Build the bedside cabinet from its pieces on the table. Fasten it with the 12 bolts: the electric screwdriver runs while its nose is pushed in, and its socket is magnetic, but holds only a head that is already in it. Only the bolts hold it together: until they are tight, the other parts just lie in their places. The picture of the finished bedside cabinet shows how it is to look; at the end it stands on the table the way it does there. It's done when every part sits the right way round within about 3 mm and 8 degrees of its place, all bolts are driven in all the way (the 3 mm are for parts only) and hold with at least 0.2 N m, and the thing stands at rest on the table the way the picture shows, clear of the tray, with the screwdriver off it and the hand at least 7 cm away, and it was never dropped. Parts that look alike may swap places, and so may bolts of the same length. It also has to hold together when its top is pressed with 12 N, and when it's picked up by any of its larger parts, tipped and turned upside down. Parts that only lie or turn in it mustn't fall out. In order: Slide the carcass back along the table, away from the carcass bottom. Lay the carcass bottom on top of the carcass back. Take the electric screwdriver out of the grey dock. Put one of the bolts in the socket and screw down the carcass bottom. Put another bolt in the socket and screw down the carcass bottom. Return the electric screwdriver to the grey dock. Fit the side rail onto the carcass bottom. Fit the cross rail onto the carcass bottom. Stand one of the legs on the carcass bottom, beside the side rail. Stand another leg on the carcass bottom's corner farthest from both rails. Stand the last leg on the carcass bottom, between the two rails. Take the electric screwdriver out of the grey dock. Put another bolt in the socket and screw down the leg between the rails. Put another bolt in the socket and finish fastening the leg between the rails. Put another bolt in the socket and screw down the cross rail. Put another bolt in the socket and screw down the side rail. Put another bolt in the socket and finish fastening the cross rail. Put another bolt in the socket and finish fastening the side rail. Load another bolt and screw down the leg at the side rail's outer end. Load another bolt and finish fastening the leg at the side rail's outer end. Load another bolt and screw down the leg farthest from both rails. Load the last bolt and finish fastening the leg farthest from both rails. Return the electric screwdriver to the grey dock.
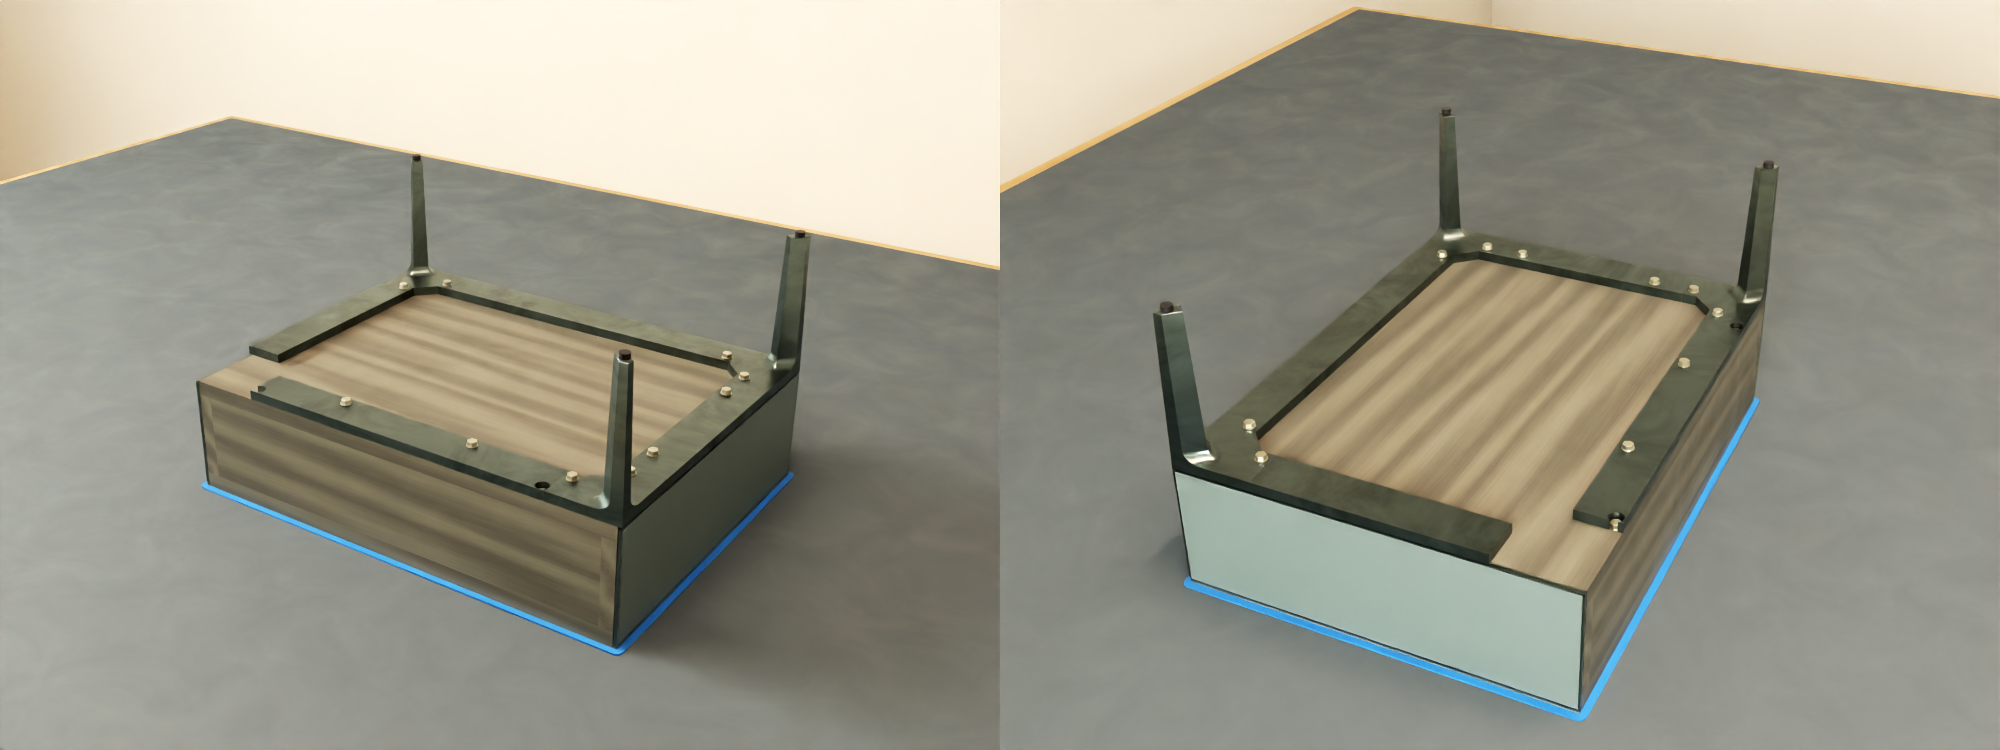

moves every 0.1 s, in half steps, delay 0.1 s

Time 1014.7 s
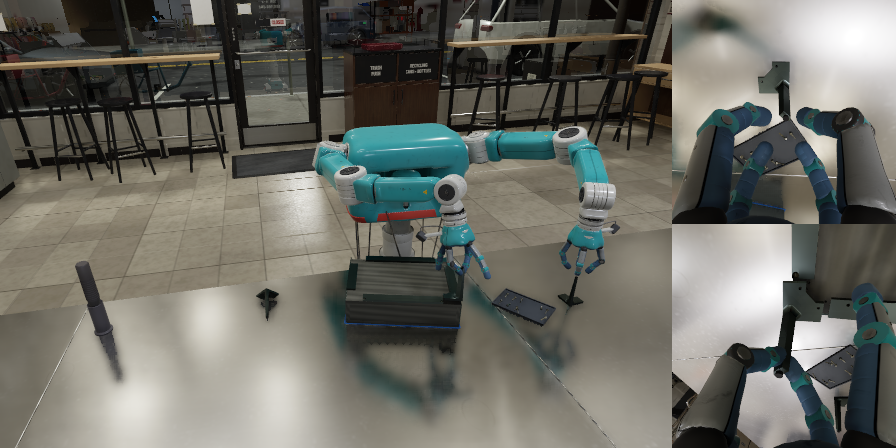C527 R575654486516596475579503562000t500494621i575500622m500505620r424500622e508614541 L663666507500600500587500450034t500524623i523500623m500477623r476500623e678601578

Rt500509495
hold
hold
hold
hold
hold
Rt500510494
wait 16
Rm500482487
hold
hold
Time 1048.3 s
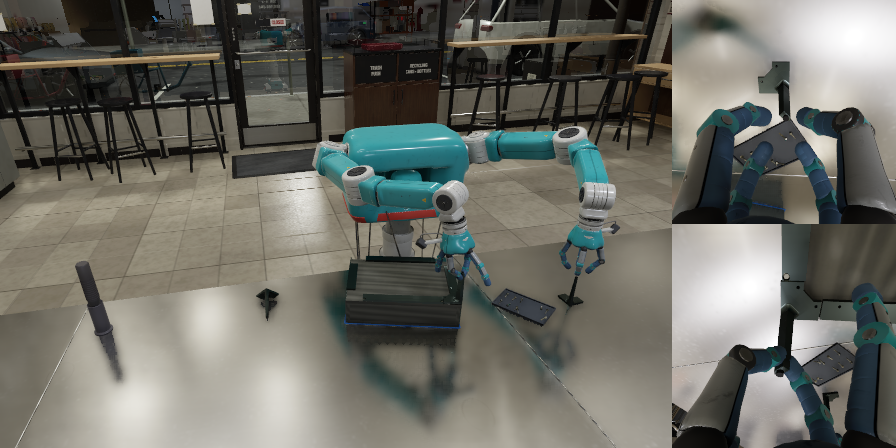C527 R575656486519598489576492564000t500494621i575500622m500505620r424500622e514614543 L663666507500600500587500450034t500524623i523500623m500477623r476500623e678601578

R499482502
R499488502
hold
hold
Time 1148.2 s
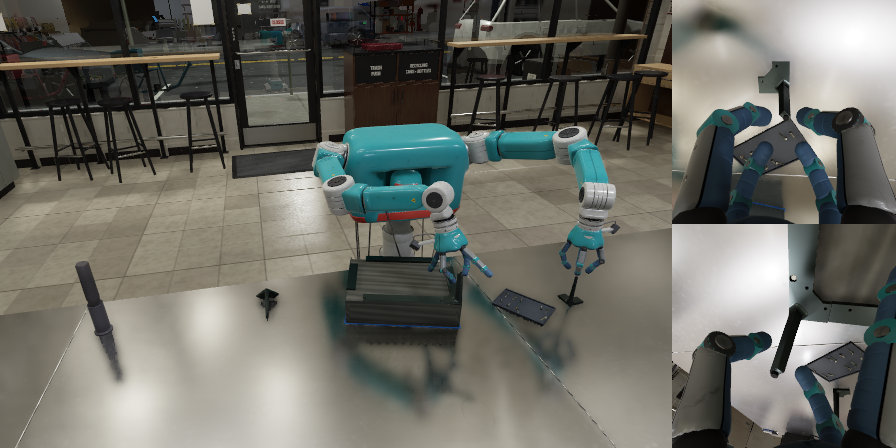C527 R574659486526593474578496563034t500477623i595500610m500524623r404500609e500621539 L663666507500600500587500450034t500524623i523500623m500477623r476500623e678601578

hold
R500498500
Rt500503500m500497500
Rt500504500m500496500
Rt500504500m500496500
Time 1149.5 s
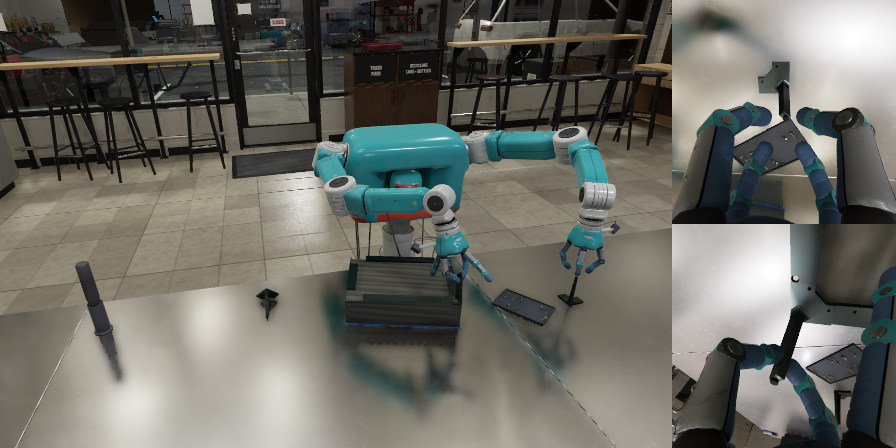C527 R575659486526593474578496563004t500490619i589500614m500507618r409500613e501621539 L663666507500600500587500450034t500524623i523500623m500477623r476500623e678601578

Rt500507497i496500503m500490495r506500504
Rt500509496i495500503m500488494r506500504
Ri495500503m500488493
Rt500510495i498500501m500487493r505500503
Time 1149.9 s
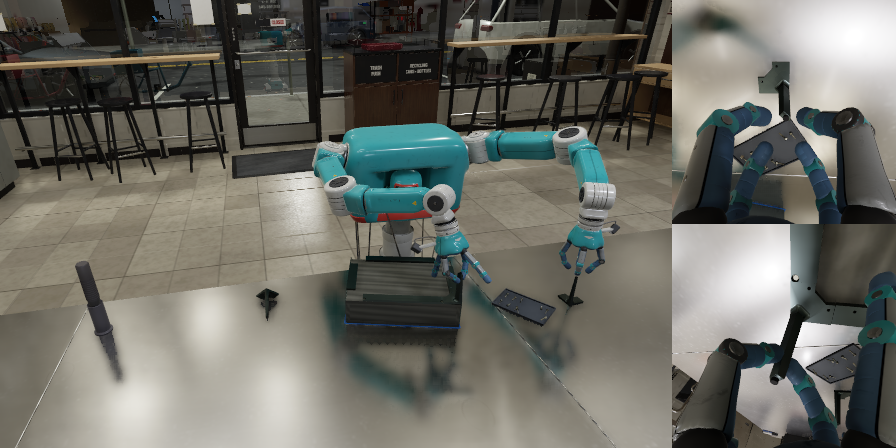C527 R575659486526593474578496563004t500491620i584500618m500508619r416500618e501621539 L663666507500600500587500450034t500524623i523500623m500477623r476500623e678601578

Ri498500501m500486492
Ri498500501
Rt500510494r502500501
Ri497500501
hold
Ri498500501r501500501
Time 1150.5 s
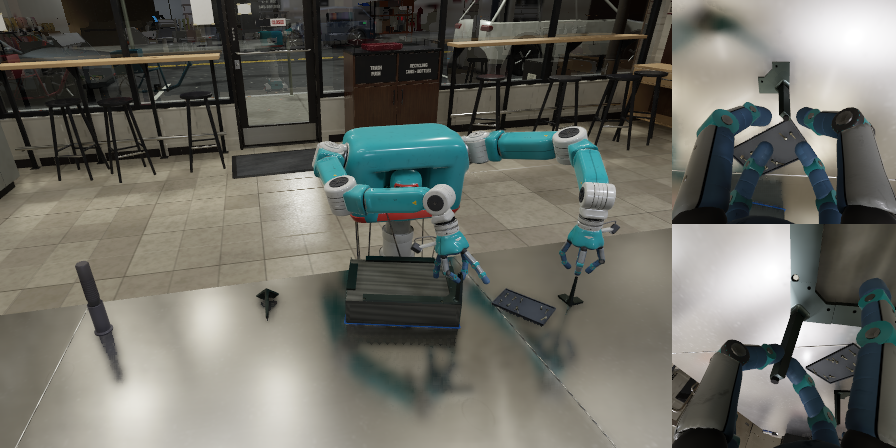C527 R575659486526593474578496563003t500491620i578500621m500508619r420500620e501621539 L663666507500600500587500450034t500524623i523500623m500477623r476500623e678601578

Ri497500501
Rr501500500
Rr498500499
hold
Rm500485491r500500499
Rr498500499
Rr498500499
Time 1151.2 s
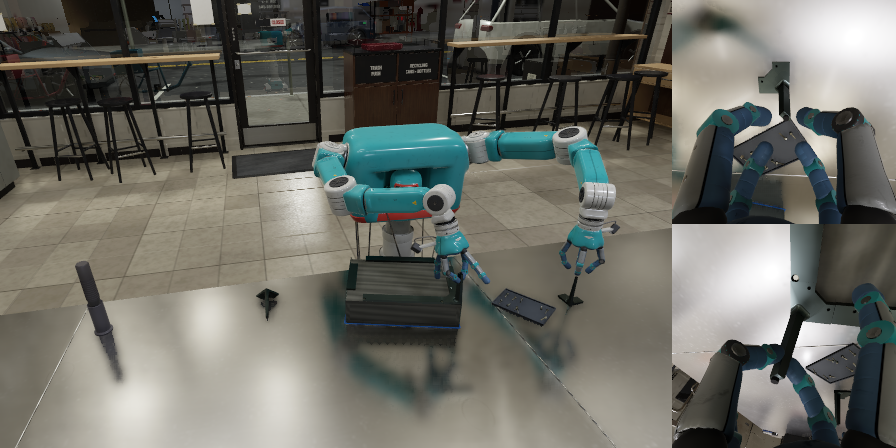C527 R575659486526593474578496563003t500491620i575500622m500507619r420500620e501621539 L663666507500600500587500450034t500524623i523500623m500477623r476500623e678601578

Rr501500500
Rr499500499
hold
Rr501500501
hold
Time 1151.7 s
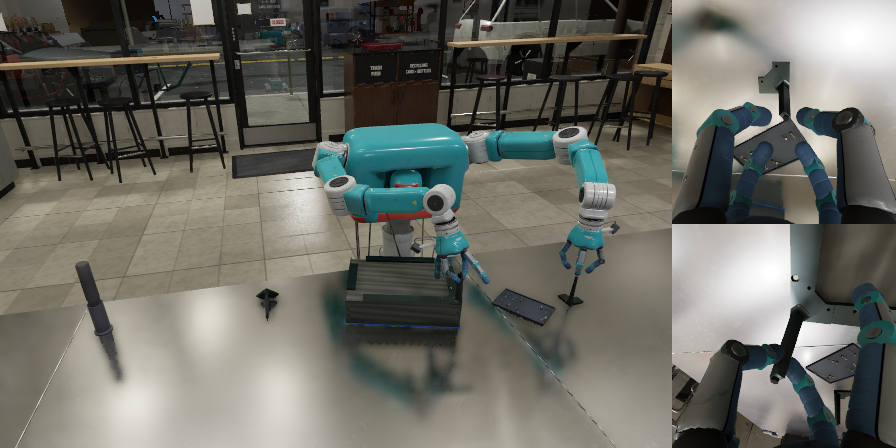C527 R575659486526593474578496563003t500491620i575500622m500507619r418500619e501621539 L663666507500600500587500450034t500524623i523500623m500477623r476500623e678601578

Rr503500501
Rr498500499
Rr498500498
Rr501500500
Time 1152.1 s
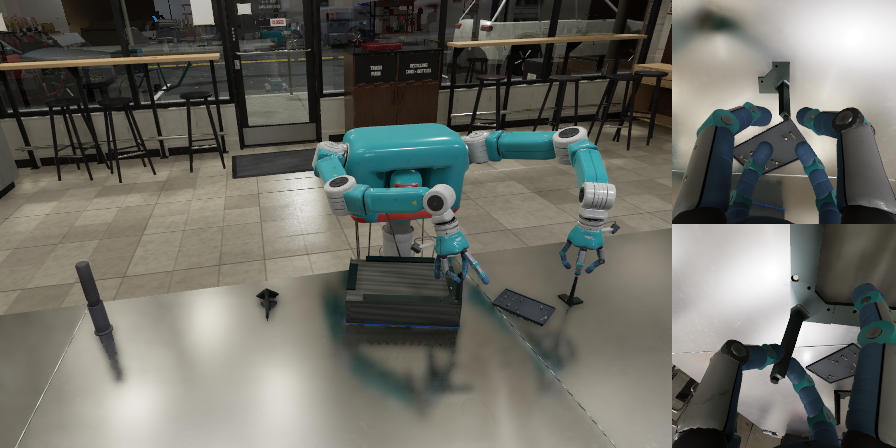C527 R575659486526593474578496563003t500491620i575500622m500507619r419500620e501621539 L663666507500600500587500450034t500524623i523500623m500477623r476500623e678601578

Rr501500500
Rr503500501
Rr503500502
Rr504500502
hold
Rr501500500
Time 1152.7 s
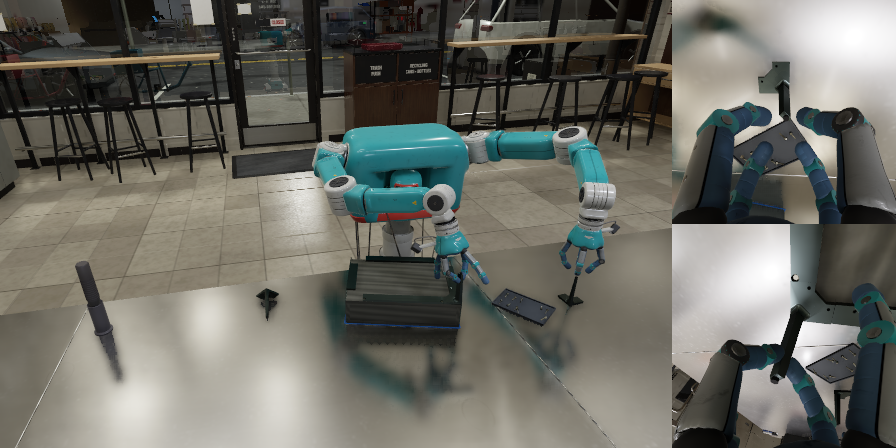C527 R575659486526593474578496563003t500491620i575500622m500507619r424500622e501621539 L663666507500600500587500450034t500524623i523500623m500477623r476500623e678601578

Rr501500500
Rr501500500
hold
hold
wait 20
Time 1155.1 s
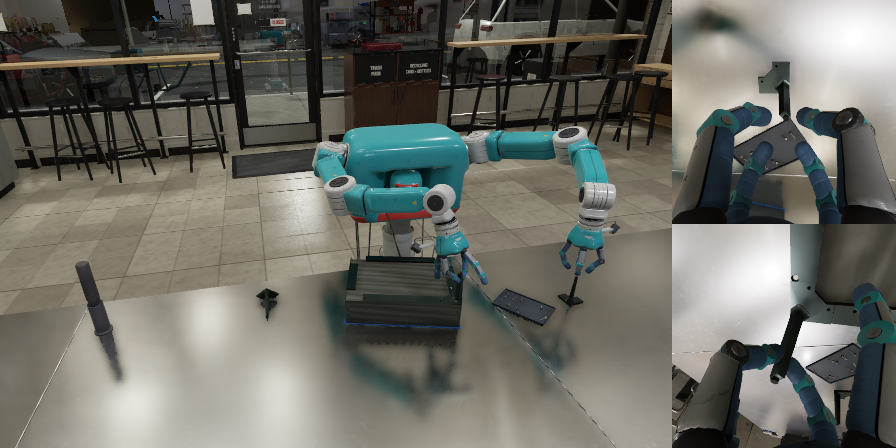C527 R575659486526593474578496563003t500491620i575500622m500507619r425500622e501621539 L663666507500600500587500450034t500524623i523500623m500477623r476500623e678601578

hold
hold
hold
hold
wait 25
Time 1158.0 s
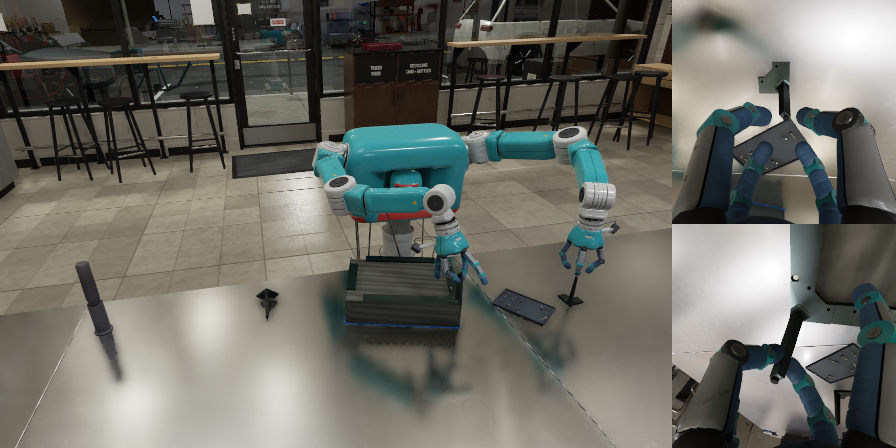C527 R575659486526593474578496563003t500491620i575500622m500507619r425500622e501621539 L663666507500600500587500450034t500524623i523500623m500477623r476500623e678601578

hold
hold
hold
hold
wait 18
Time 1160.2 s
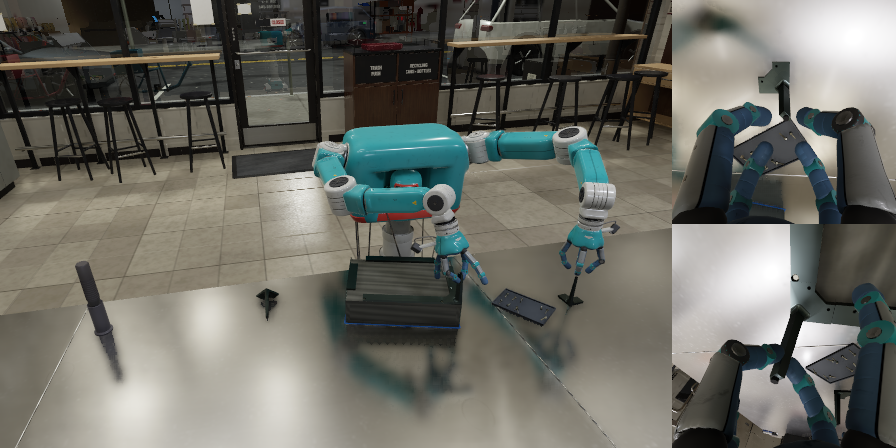C527 R575659486526593474578496563003t500491620i575500622m500507619r425500622e501621539 L663666507500600500587500450034t500524623i523500623m500477623r476500623e678601578

hold
hold
hold
hold
hold
hold
hold
hold
hold
hold
Rm500485490
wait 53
Rt500509495m500487492
hold
hold
R501498503499500502500m500486491
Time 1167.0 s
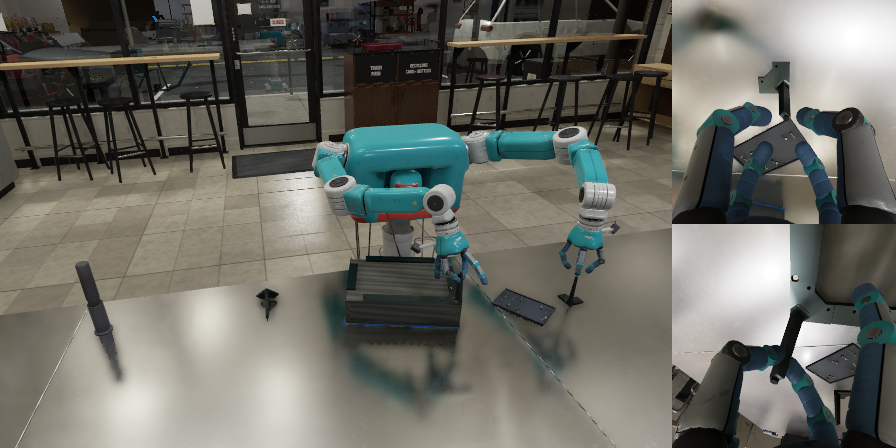C527 R575659486526593474578496563000t500492620i575500622m500506619r425500622e501621539 L663666507500600500587500450034t500524623i523500623m500477623r476500623e678601578

R502498505498496504500t500509495
R504498505498494504500
R503500504500496504500
R504500502500500504500t500510494
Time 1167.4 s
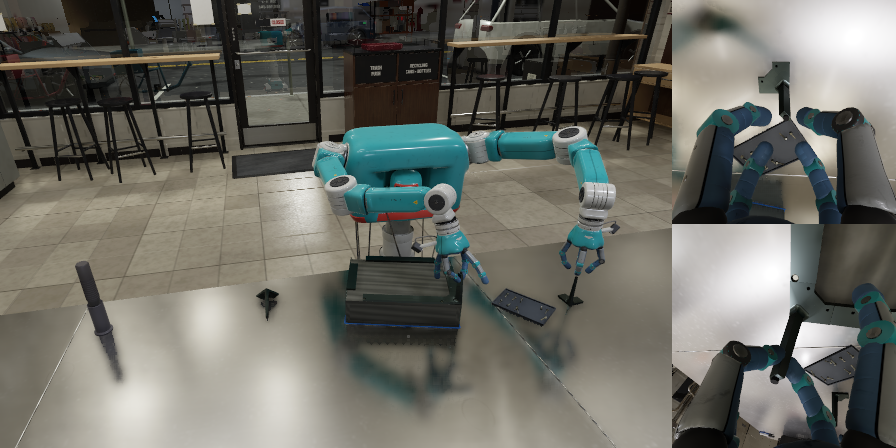C527 R575659486525593474576498565000t500492620i575500622m500506619r425500622e502621540 L663666507500600500587500450034t500524623i523500623m500477623r476500623e678601578

R504500502500504504500
R504500502501506503500
R502500501500508500500
R500502500500508500500
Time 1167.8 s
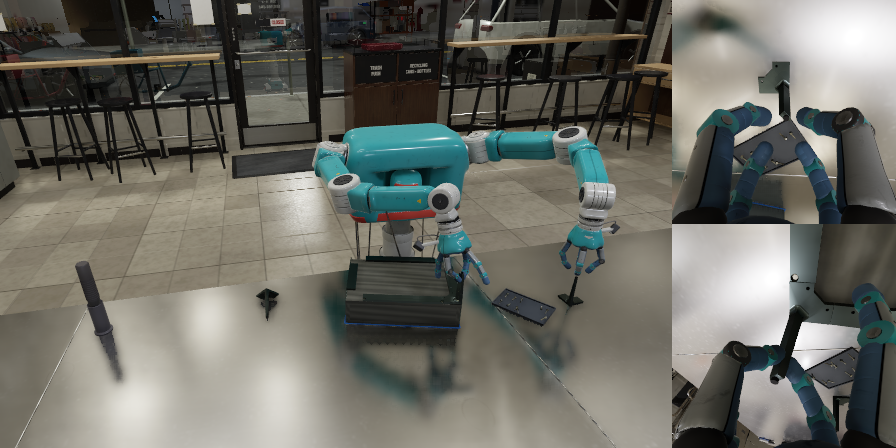C527 R575659486522594474578500563000t500492620i575500622m500506619r425500622e504620540 L663666507500600500587500450034t500524623i523500623m500477623r476500623e678601578

R499502502500506500500
R501502503500500500500
R500502500500494500500
R500502500500492500500
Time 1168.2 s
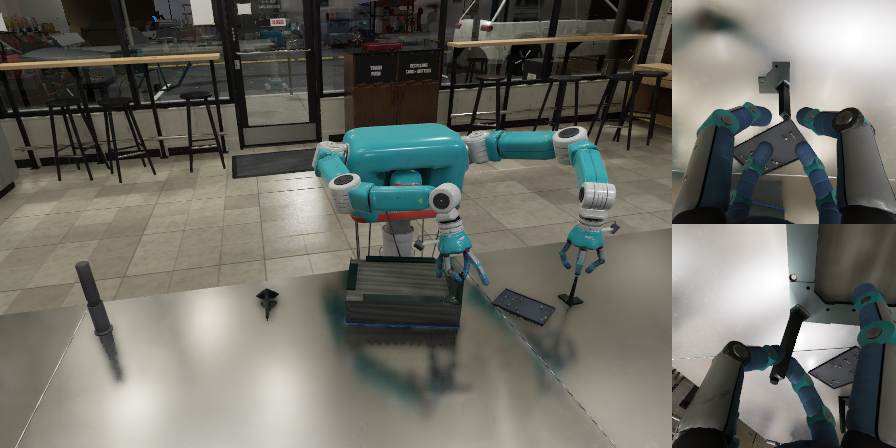C527 R575659486521594473580500560000t500492620i575500622m500506619r425500622e504620540 L663666507500600500587500450034t500524623i523500623m500477623r476500623e678601578

R501502503500492500500
R501500503500496500500
R501500503500502500500
R502502501500504500500
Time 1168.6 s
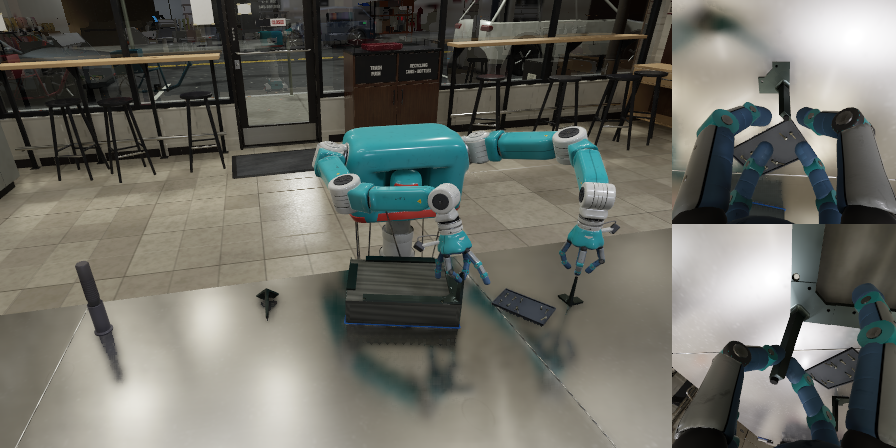C527 R575659486522594473577500564000t500492620i575500622m500506619r425500622e504620540 L663666507500600500587500450034t500524623i523500623m500477623r476500623e678601578

R501502503500504500500
hold
hold
hold
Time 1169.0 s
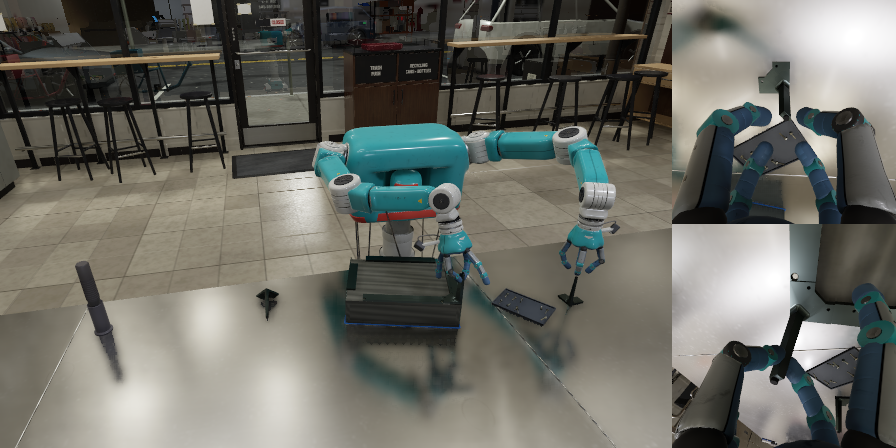C527 R576659486521594473578500562000t500492620i575500622m500506619r425500622e504620540 L663666507500600500587500450034t500524623i523500623m500477623r476500623e678601578

hold
hold
hold
hold
hold
hold
hold
hold
hold
hold
hold
hold
hold
hold
hold
hold
hold
hold
hold
hold
hold
hold
Rm500486492
hold
hold
Rm500486491
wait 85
Rm500486490
hold
hold
hold
hold
hold
Rm500486491
hold
hold
hold
hold
hold
hold
hold
hold
hold
hold
hold
hold
hold
hold
hold
hold
hold
hold
hold
hold
hold
hold
hold
hold
hold
hold
hold
hold
hold
hold
hold
hold
hold
hold
Rt500514490m500480485
R500502500t500515490m500479484
R500504500t500516489m500478483
hold
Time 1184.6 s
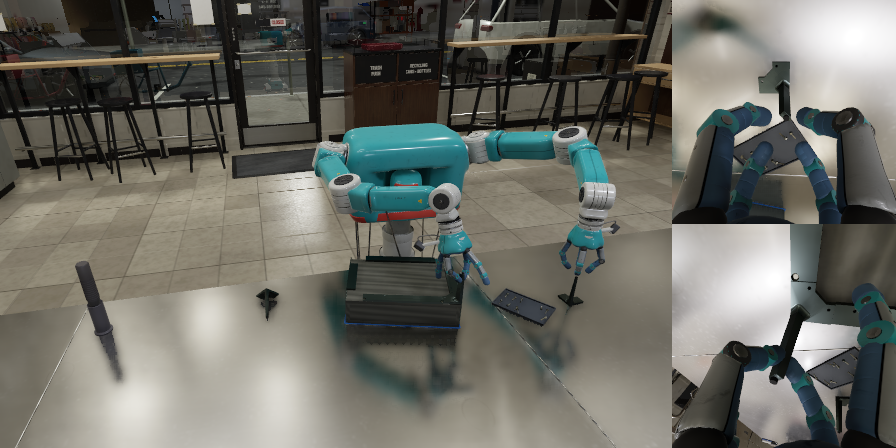C527 R576659486521594473578500562000t500492620i575500622m500506619r425500622e504620540 L663666507500600500587500450034t500524623i523500623m500477623r476500623e678601578

R499504502
R499506502
R499508502e500498500
hold
R499510502
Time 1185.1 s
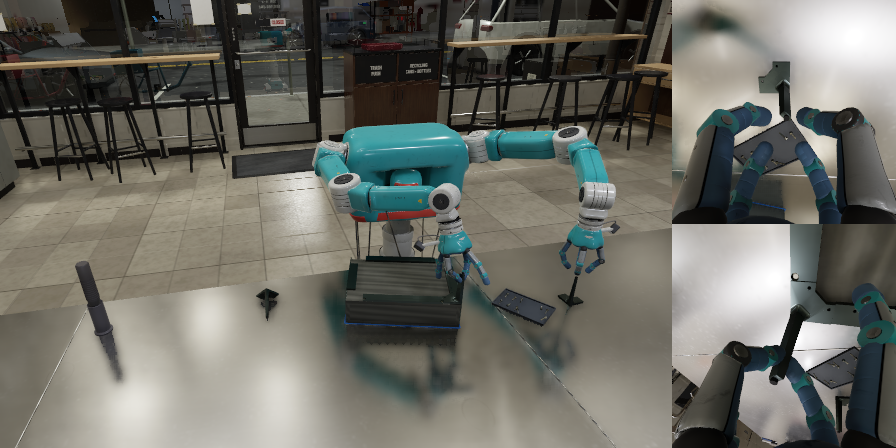C527 R576659486522594473578500562000t500493620i575500622m500506619r425500622e504619540 L663666507500600500587500450034t500524623i523500623m500477623r476500623e678600578

hold
R499510502
hold
R500510500
hold
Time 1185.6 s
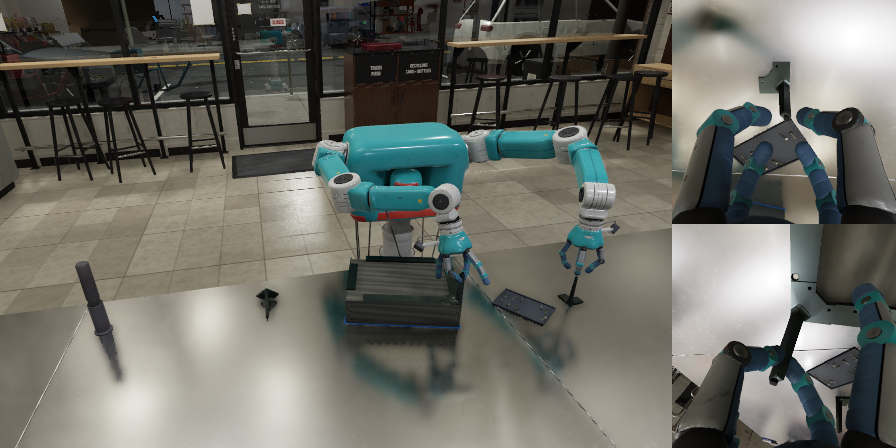C527 R576660486522594472578500562000t500493620i575500622m500506619r425500622e504619540 L663666507500600500587500450034t500524623i523500623m500477623r476500623e678600578

R499510502
hold
hold
hold
hold
hold
hold
hold
hold
hold
hold
hold
hold
hold
hold
hold
hold
hold
hold
hold
hold
hold
hold
hold
hold
hold
hold
hold
hold
hold
hold
hold
hold
hold
hold
hold
hold
hold
hold
hold
hold
hold
hold
hold
hold
hold
hold
hold
hold
hold
hold
hold
hold
hold
hold
hold
hold
hold
hold
hold
hold
hold
hold
hold
hold
hold
hold
hold
hold
hold
hold
hold
hold
hold
hold
hold
hold
hold
hold
Rt500515490
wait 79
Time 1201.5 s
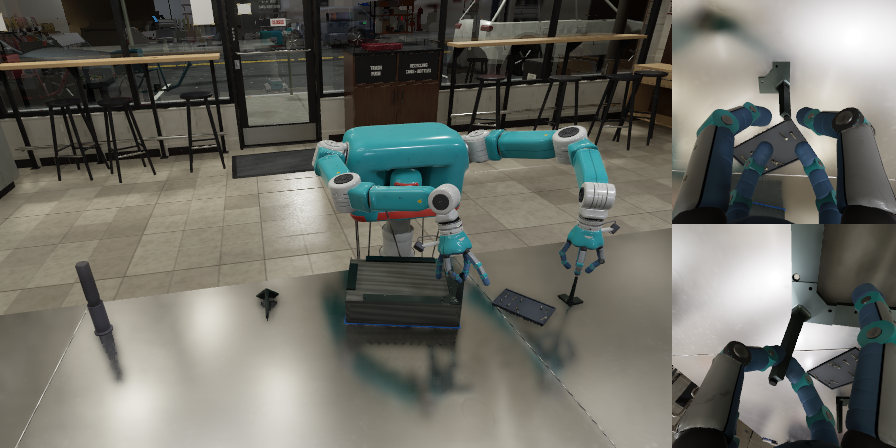C527 R576660486522594472578500562000t500493620i575500622m500506619r425500622e504619540 L663666507500600500587500450034t500524623i523500623m500477623r476500623e678600578

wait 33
R501506503t500514491m500480486
R500494504t500513492m500482487
R501478507502498501500t500512493m500483488
R503458515502490501500m500483488
R503450529502480501500m500484489
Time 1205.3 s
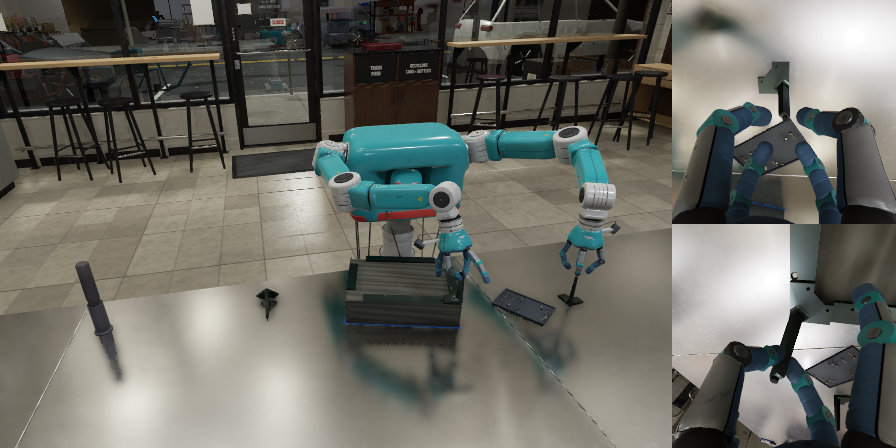C527 R576657487521594474577500563000t500494620i575500622m500505619r425500622e504619540 L663666507500600500587500450034t500524623i523500623m500477623r476500623e678600578

R503468547503464504500t500510494
R504486558502450505500
R504492561503446506500t500509495
R506490562504446505500
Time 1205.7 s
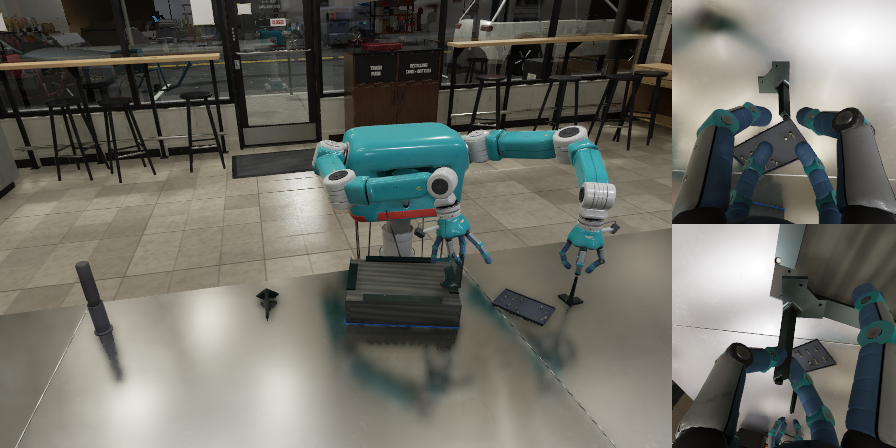C527 R577651499525595484551501586000t500494620i575500622m500506620r425500622e500617539 L663666507500600500587500450034t500524623i523500623m500477623r476500623e678600578

R509490561503448504500m500483489
R506494562503448504500
R505494564504446502500
R505494564503446499500t500510494m500483488e490502497
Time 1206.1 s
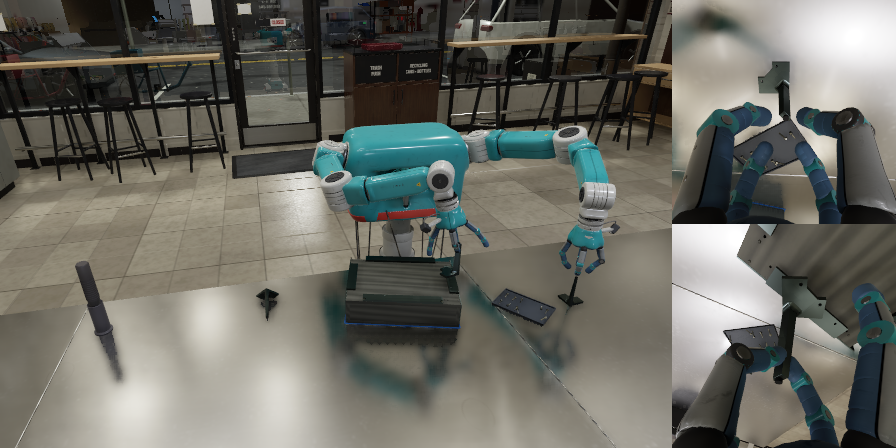C527 R578650512527596497512500599000t500494620i575500622m500505620r425500622e498618539 L663666507500600500587500450034t500524623i523500623m500477623r476500623e678600578

R506494562502446496500
R507494560503448495500
R508492563501448494500
R508496567501448494500
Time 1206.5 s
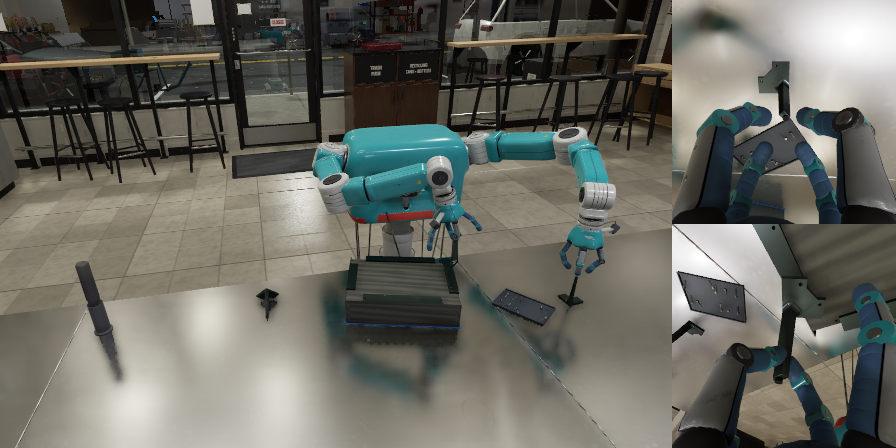C527 R580649526529595509472500596000t500494620i575500622m500505620r425500622e497620539 L663666507500600500587500450034t500524623i523500623m500477623r476500623e678601578

R507496565502448492500
R504498556502452492500
R503506542502464496500
R502514526501478498500
